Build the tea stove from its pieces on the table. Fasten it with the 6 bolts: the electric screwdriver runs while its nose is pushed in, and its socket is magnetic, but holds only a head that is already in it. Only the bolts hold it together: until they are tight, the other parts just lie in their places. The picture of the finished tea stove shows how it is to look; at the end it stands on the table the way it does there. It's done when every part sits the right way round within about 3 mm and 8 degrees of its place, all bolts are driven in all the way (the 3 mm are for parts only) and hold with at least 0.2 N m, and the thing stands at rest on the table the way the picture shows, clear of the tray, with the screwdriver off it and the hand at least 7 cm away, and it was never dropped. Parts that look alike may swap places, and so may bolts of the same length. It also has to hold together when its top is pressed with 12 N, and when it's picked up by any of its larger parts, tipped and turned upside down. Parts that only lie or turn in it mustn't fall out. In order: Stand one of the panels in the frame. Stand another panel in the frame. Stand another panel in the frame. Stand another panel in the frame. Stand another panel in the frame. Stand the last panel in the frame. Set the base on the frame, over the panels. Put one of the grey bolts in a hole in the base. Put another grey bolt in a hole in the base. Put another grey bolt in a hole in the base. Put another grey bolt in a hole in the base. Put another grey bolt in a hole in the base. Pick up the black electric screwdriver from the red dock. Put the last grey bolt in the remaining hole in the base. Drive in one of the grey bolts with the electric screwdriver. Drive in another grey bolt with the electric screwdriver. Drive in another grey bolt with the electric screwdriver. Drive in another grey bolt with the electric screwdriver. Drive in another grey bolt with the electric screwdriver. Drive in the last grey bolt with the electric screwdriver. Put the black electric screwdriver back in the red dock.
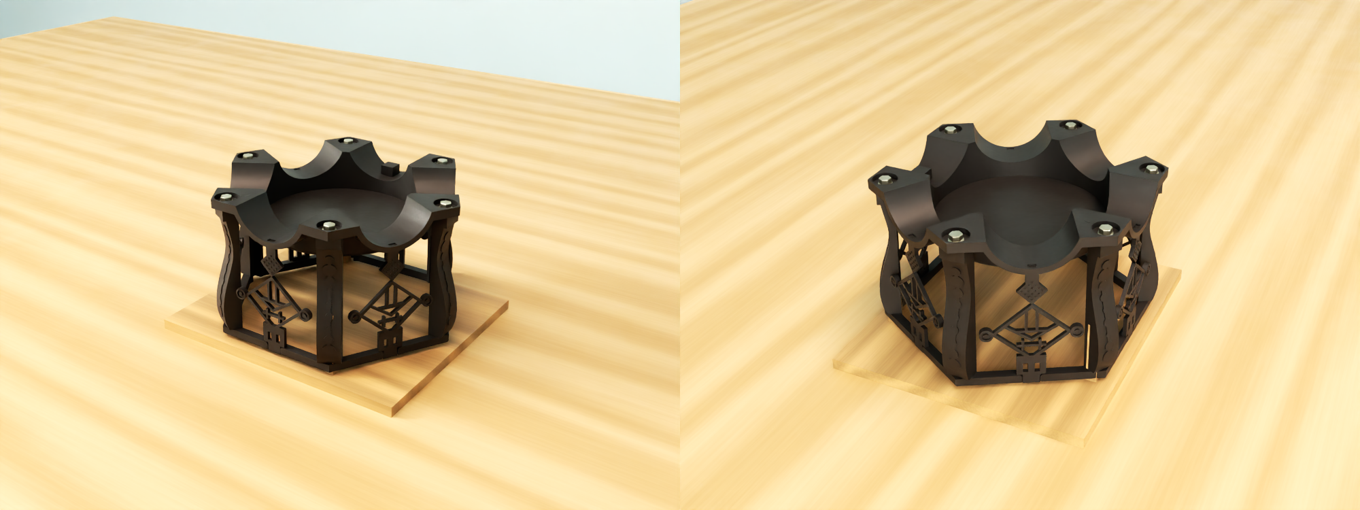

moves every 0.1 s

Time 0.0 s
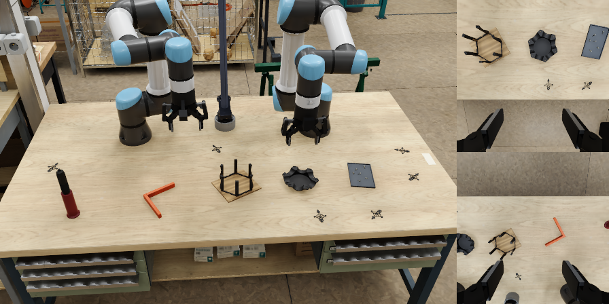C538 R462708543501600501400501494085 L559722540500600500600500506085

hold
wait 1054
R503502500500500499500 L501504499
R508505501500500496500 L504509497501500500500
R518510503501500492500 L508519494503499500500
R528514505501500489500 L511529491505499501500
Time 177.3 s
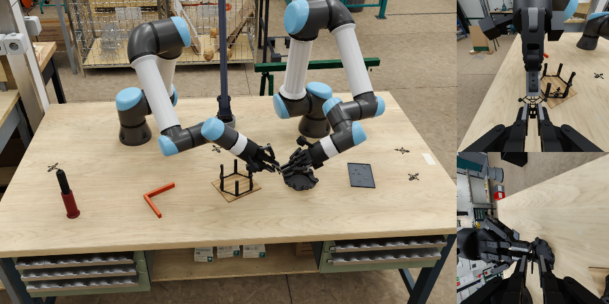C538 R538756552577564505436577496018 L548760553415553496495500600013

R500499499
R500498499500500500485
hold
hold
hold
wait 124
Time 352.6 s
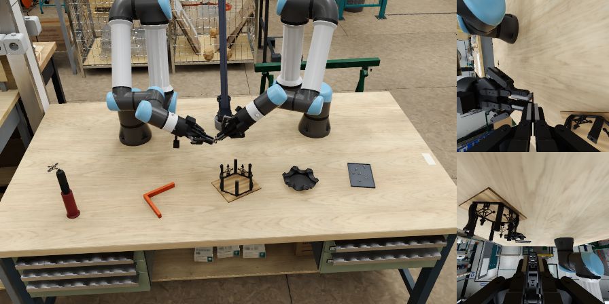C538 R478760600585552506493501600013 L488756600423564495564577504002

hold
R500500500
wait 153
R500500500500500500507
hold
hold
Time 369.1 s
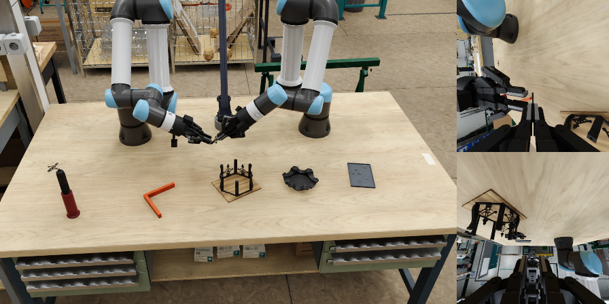C538 R476759600585552505493501600020 L488756600424564495564577504002

R466485497499499502500 L509496483507494492500
R460486499497496505500 L514493472512489487500
R456487501495494507500 L519491464515485483500
R454489501495492508500 L523489458515482480500
R453490500495491508500 L524490454514480478500
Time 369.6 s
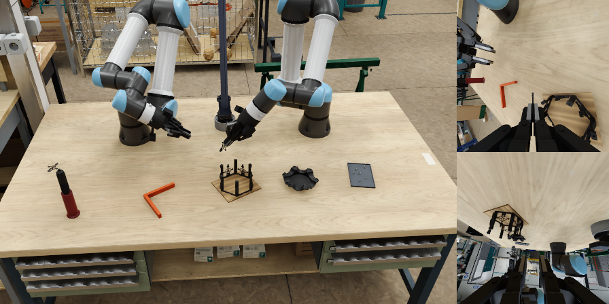C538 R456751599582557505489507599020 L495753587439579497575559531002

R451491500495491508500 L521494452513478478500
R450493501495490507500 L513503453511477478500
R450496500496490507500 L500516457509477478500
R449500500496490508500 L488527464507477479500
R448505500496490508500 L480534471505477480500
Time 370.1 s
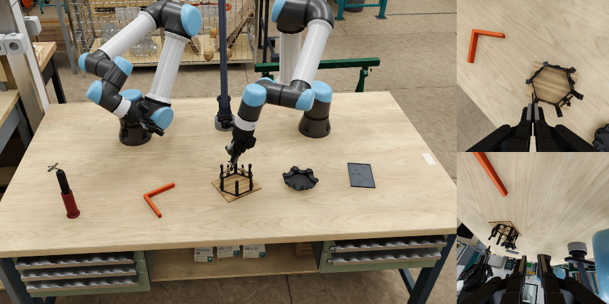C538 R426748599571570510471516594020 L501757560480598500566513574002

R449509499496490507500 L480535480503480482500
R451511498496490507500 L485534490501486487500
R451513498496490507500 L492531498500491493500
R450514499497490508500 L499528503499496497500
R449515499497490508500 L502523506
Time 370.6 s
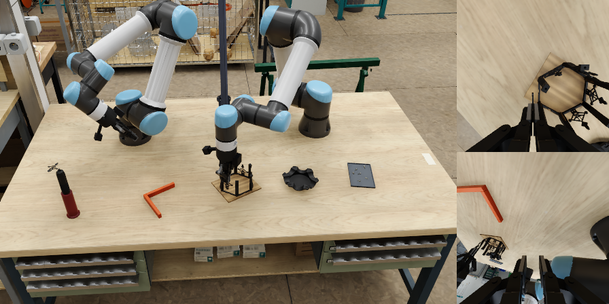C538 R402753598561578514455520587020 L495773555500600501548499588002

R450514499496490508500 L502515506
R450514500497490507500 L501509504
R449514501497490507500
R448515501497489507500
R449514500497489508500
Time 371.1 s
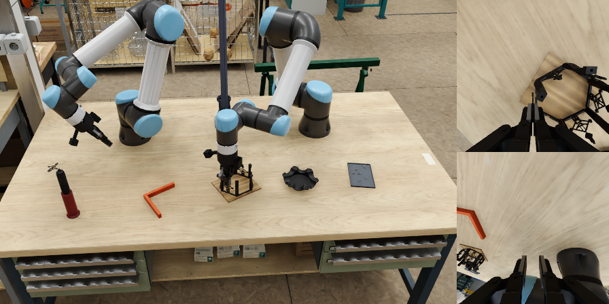C538 R372761598547586519436519574020 L496779557500600501548499588002

R449514500497490508500
R450514500498490508500
R450514500498489507500
R451513500498489507500
R451513500498489507500
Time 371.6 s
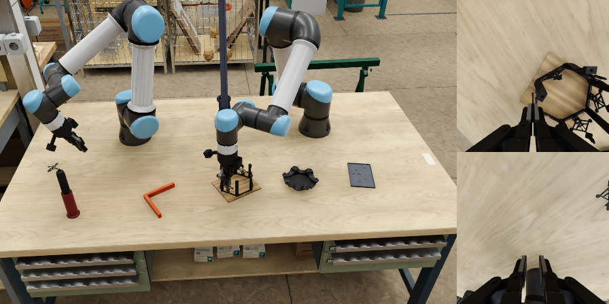C538 R346769599533592523421514560020 L495779557500600501548499588002

R450514499499489507500
R450514499499489507500
R450514499499489507500
R451514499499489507500
R454514499499490507500
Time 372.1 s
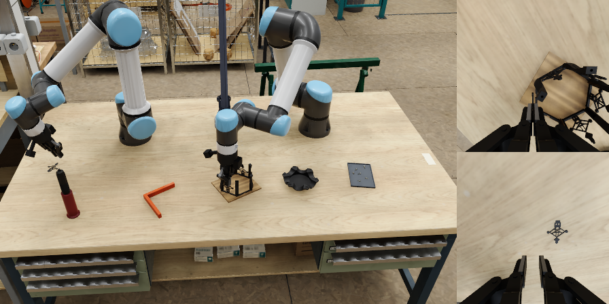C538 R319776599519595526410506542020 L495779557500600501548499588002

R462515499500492506500
R475519499500495504500
R485519499500497503500
R493514499
R498509499
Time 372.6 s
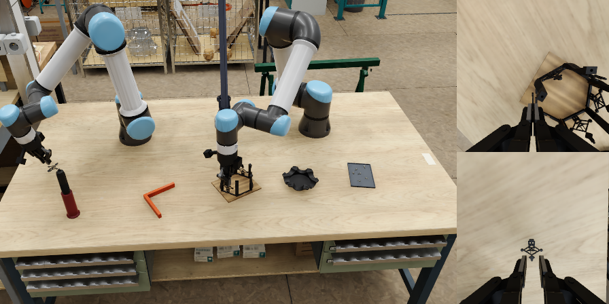C538 R307783598511596527406501534020 L495779557500600501548499588002

hold
hold
hold
hold
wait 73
L501501501
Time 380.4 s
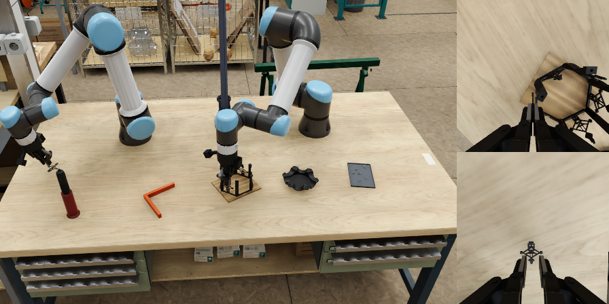C538 R307785598510596527406501534020 L495779557500600501548499588002

L502502503501500500500
L502502503
L502502503
L501503502
L500503501
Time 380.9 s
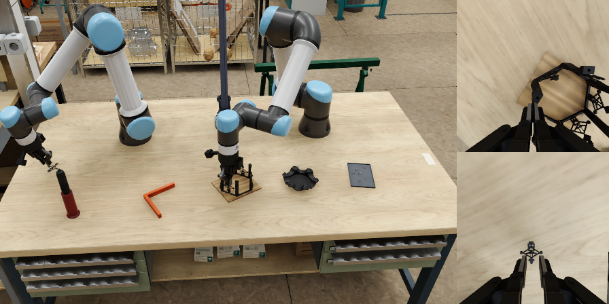C538 R307785598510596527406501534020 L496780559500600501548499588002

L500503501
L500503500
hold
L500502500
hold
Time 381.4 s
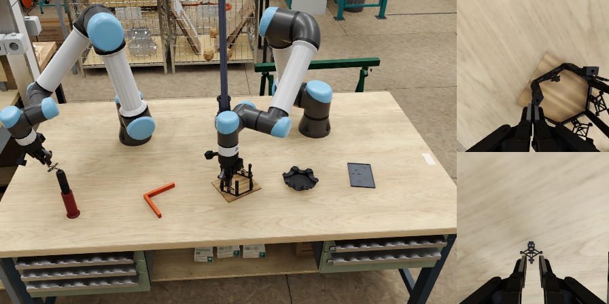C538 R307785598510596527406501534020 L496782559500600502548498588002

L500501500
hold
L501501501
hold
L500501500
L500502500
